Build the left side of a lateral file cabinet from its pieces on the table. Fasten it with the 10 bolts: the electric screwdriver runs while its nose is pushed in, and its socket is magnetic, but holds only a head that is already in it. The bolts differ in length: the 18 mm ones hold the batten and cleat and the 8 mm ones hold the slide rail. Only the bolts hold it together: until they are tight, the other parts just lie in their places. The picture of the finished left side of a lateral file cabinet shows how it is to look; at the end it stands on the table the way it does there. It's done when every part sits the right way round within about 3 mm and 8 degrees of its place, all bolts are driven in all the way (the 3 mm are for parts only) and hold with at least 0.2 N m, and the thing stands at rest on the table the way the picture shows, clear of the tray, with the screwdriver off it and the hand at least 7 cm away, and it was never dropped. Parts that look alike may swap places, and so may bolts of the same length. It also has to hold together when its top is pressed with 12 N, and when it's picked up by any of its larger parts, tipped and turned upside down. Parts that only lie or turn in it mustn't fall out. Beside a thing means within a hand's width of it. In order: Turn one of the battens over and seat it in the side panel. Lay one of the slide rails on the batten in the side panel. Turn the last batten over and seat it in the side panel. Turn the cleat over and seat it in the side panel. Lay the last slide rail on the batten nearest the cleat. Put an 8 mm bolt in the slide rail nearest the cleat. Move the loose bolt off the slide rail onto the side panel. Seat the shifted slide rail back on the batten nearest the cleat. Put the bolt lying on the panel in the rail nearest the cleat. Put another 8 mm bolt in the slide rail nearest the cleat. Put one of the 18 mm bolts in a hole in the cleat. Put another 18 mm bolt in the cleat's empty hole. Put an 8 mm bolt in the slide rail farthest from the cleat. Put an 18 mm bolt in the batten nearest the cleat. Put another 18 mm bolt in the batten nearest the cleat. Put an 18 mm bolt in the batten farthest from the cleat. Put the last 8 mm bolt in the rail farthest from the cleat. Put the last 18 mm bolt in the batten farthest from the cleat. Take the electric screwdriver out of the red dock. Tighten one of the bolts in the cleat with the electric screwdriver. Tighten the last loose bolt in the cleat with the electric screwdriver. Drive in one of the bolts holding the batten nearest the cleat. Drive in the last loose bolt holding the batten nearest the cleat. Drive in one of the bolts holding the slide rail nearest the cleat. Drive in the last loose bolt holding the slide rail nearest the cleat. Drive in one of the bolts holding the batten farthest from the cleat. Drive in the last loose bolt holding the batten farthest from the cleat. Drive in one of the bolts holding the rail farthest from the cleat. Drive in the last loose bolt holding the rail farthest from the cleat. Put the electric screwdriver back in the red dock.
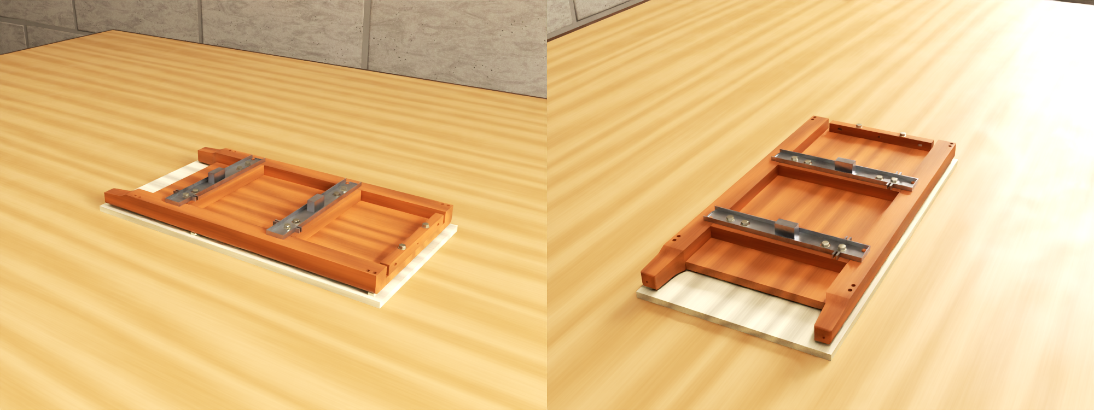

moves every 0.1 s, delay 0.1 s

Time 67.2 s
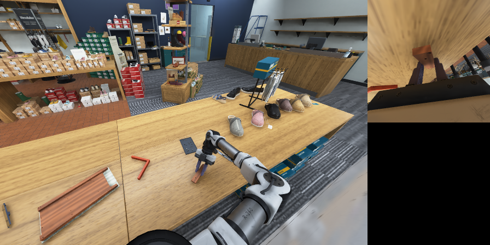C538 R521670344470581450576488436028e565599291 E474538

R500485500512509472500
R500486500513510472500
R499487500514510472500
R500489501515510473500
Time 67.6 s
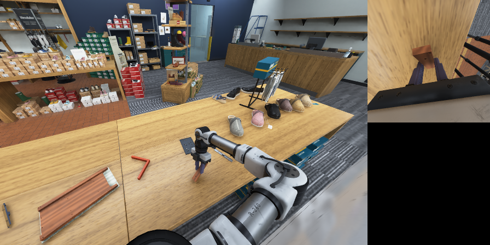C538 R521664344501594467558473424028e567584291 E474538

R500491502516510473500
R500493502517510474500
R500495501518510475500
R501497500520509476500e481491521
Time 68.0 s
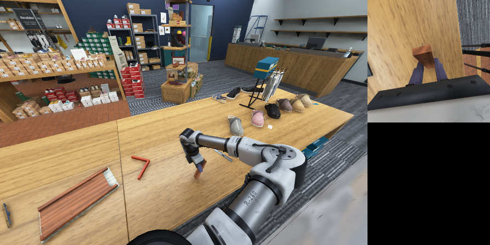C538 R521660345534593486536473411028e563572296 E474538

R501500500520509476500
R500503500519508479500
R500505500516506483500
R501505500511503489500
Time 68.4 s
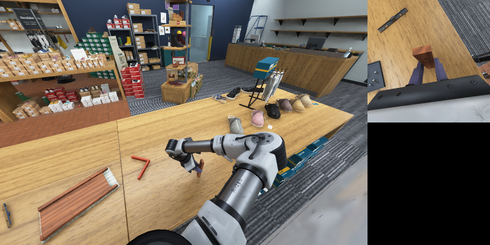C538 R523665350562579504518491402028e557575310 E474538

R501505500506502494500
R500504500
R500503500
R500501500500500500500
